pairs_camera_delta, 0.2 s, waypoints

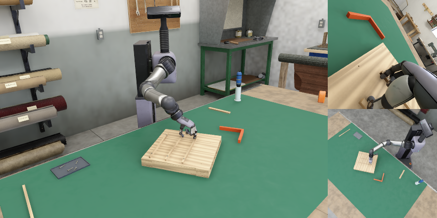R 124 137 1287, 5 93 37, 95 7 -30, 30, tips 13 10 102, 12 69 105, 5 37 62, -9 34 55. Base. Camera 654, -4 -93 -37

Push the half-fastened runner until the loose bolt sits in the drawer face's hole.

position x=-1 y=+1 z=+1 grip=+5 thumb thumb_x=+0 thumb_y=-2 thumb_z=+2 index index_x=+0 index_y=-6 index_z=+0 middle middle_x=+0 middle_y=+0 middle_z=+0 ring ring_x=+0 ring_y=+0 ring_z=+1 | base forward=+0 left=+0 turn_left=+0.0
